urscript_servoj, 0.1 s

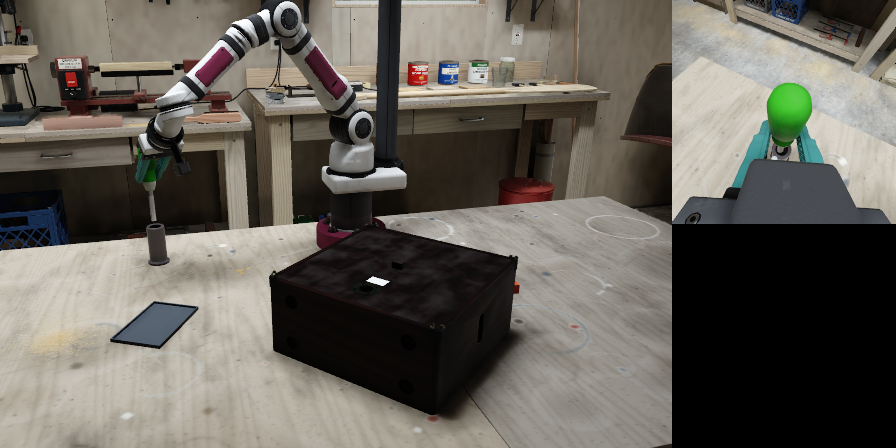R joints 67 33 96 -74 76 98, 7 -459 206, -66 -28 -70, -39 92 0, 29. Camera 1333 -389 553, -91 24 -34, 26 97 0
servoj([1.1684, 0.5692, 1.6722, -1.2937, 1.3242, 1.7151])
rq_move(162)

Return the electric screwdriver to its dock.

servoj([1.1794, 0.5774, 1.6784, -1.2990, 1.3166, 1.7241])
rq_move(255)
